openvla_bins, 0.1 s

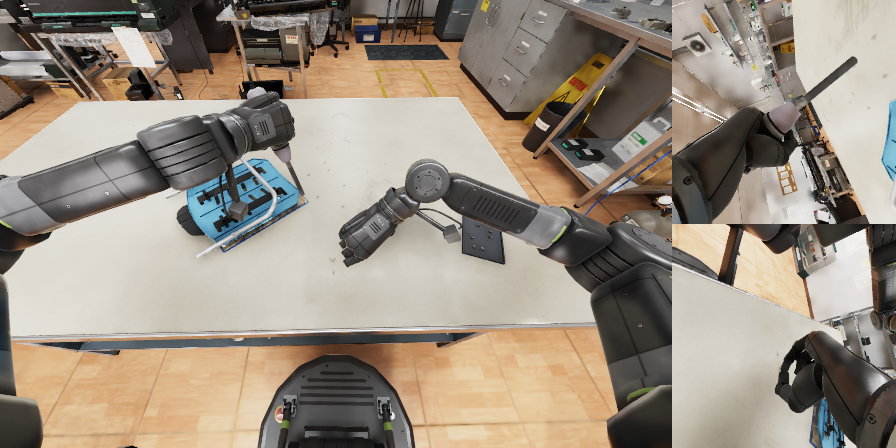R 39 66 510, -28 36 89, -68 58 -45, 0, tips 18 40 106, 19 52 108, 7 45 64, -10 42 57, -22 42 52. L -130 -199 451, -27 -50 82, -95 29 -14, 0, tips 36 -62 104, 20 -35 71, 5 -34 71, -9 -29 68, -21 -28 66. Base. Camera 1252, 0 -59 -81

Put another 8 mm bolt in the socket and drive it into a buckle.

126 123 127 140 117 134 0 128 128 128 128 128 128 128 128 128 128 128 128 128 128 128 141 134 130 128 139 132 0 128 128 128 128 128 128 128 128 128 128 128 128 128 128 128 128 128 128
